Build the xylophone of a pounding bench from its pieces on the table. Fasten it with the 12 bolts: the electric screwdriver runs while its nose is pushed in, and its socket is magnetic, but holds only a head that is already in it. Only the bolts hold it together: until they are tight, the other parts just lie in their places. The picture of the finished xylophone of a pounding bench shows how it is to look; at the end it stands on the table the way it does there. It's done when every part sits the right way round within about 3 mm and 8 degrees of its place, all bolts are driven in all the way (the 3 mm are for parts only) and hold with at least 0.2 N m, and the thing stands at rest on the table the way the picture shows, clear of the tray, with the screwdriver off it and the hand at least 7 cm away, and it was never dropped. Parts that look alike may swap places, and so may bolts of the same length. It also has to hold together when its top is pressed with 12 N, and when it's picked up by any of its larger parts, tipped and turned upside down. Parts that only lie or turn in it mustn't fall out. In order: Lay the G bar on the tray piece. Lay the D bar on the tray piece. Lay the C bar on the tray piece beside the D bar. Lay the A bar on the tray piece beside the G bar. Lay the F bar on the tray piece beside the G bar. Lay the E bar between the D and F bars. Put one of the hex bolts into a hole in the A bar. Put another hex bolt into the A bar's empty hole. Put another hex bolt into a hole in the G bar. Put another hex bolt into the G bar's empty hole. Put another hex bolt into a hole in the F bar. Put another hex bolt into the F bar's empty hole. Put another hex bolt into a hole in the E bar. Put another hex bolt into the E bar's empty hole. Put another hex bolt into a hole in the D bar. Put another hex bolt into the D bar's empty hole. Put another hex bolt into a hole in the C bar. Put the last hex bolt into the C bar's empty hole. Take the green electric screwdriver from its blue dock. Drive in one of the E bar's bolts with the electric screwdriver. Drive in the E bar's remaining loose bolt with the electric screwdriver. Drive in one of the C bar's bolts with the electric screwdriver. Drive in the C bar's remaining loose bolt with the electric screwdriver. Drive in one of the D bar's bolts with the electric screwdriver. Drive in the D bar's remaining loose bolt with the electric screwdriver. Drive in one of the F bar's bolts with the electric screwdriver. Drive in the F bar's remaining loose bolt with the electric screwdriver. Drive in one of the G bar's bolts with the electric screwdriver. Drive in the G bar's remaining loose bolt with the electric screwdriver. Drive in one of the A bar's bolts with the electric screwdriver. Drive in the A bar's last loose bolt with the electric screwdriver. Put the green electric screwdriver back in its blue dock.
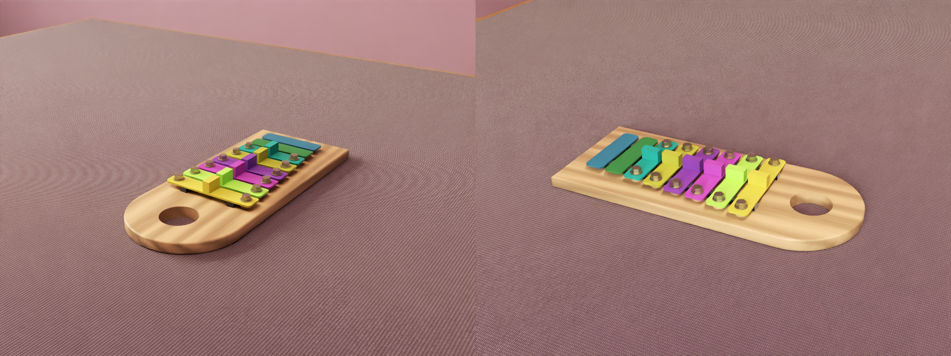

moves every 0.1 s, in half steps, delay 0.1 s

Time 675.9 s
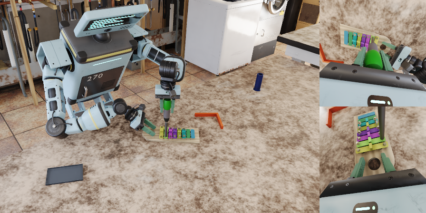C531 R497718555577563496495500400047e383704540 L511681545500600500400500501038e524655616

hold
L500512500
L500512500
hold
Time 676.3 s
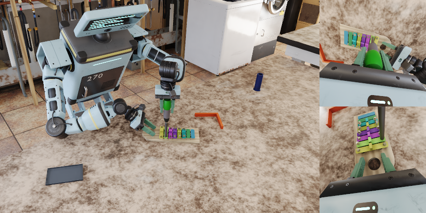C531 R497718555577563496495500400047e383704540 L511682545501600499400501502038e524655616

L500514498
hold
hold
hold
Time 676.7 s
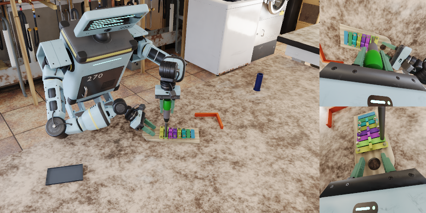C531 R497718555577563496495500400048e383704540 L511682545501600500400501500038e524655616

hold
Le490528496
hold
hold
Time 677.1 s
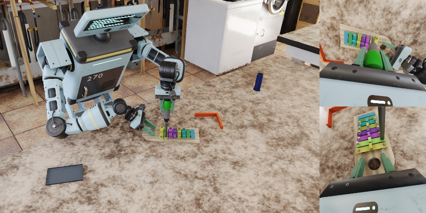C531 R497718555577563496495500400048e383704540 L511682545501600500400501502038e523658615

hold
L502512500
L502508500
L502502500e506492503
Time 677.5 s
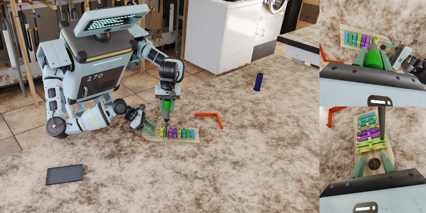C531 R497718555577563496495500400048e383704540 L511682545500600500400500502038e523658615

L500490500
L502482500e504478501
L501478506
L501474516e512480510
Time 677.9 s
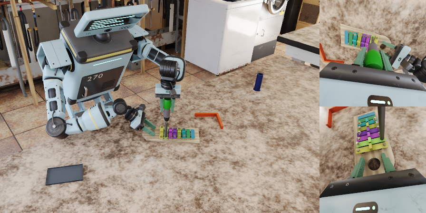C531 R497718555577563496495500400048e383704540 L511679546500600500400500501038e524654616

L503484531e525490523
L507494544e536496537
L507500554e543492546
L505498556e544482550
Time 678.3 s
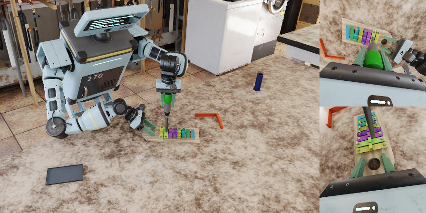C531 R497718555577563496495500400047e383704540 L512677554500600500400500502038e531652623

L503498551502498500500e539480547
L501500539e528482537
L501498520
L501498506
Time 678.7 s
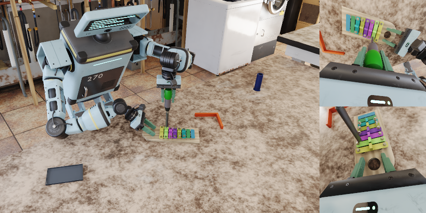C531 R497718555577563496495500400048e383704539 L513677563500600500400500501038e537649631

hold
hold
hold
hold
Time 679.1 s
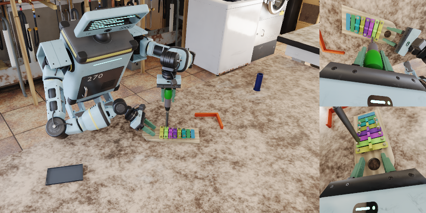C531 R497718555577563496495500400047e383704539 L513677563500600500400500501038e537649631

hold
hold
hold
hold
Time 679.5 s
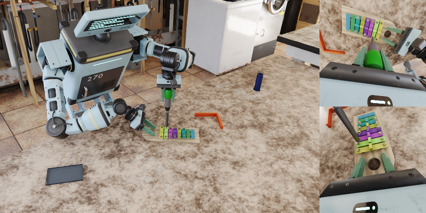C531 R497718555577563496495500400047e383704539 L513677563500600500400500501038e537649631

hold
hold
hold
hold
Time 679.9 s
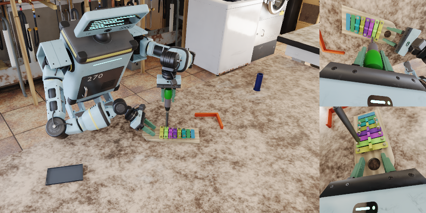C531 R497718555577563496495500400047e383704539 L513677563500600500400500501038e537649631

hold
hold
hold
hold
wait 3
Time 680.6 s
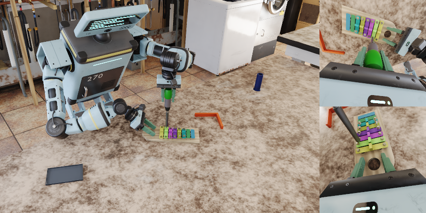C531 R497718555577563496495500400047e383704539 L513677563500600500400500501038e537649631

hold
hold
hold
hold
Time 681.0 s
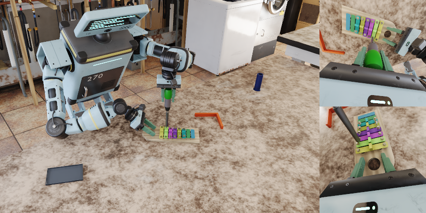C531 R497718555577563496495500400047e383704539 L513677563500600500400500501038e537649631

hold
hold
hold
hold
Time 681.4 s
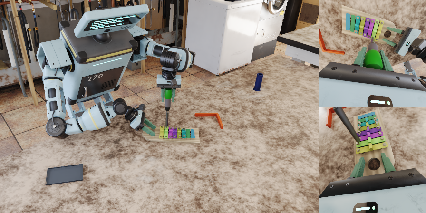C531 R497718555577563496495500400047e383704539 L513677563500600500400500501038e537649631

hold
hold
hold
hold
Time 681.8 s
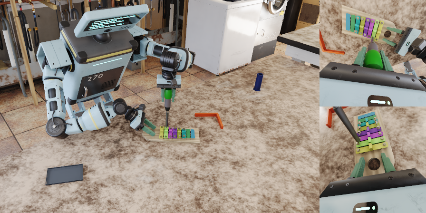C531 R497718555577563496495500400047e383704539 L513677563500600500400500501038e537649631

hold
hold
hold
hold
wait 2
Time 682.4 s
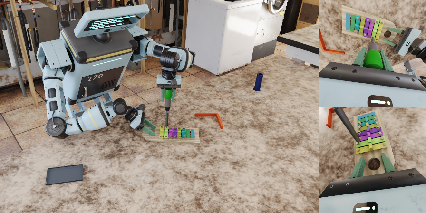C531 R497718555577563496495500400047e383704539 L513677563500600500400500501038e537649631

hold
hold
hold
hold
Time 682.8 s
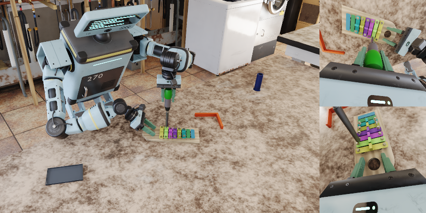C531 R497718555577563496495500400047e383704540 L513677563500600500400500501038e537649631

L501500504496492501500
L500500512491478503500
L501502518489472504500
L501502518489470504500
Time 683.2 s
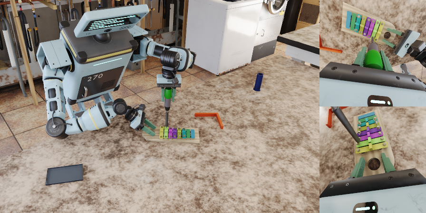C531 R497718555577563496495500400047e383704539 L513678565499600495401498488038e539651635

L501502518491470505500
L501500518491470505500
L503500519489470506500
L501502518489470506500
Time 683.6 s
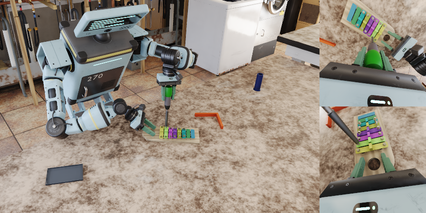C531 R497718555577563496495500400048e383704539 L513678569498599487406493466038e543654641

L501502518489470504500
L501502518489470504500
L502502513493478503500
L501502504
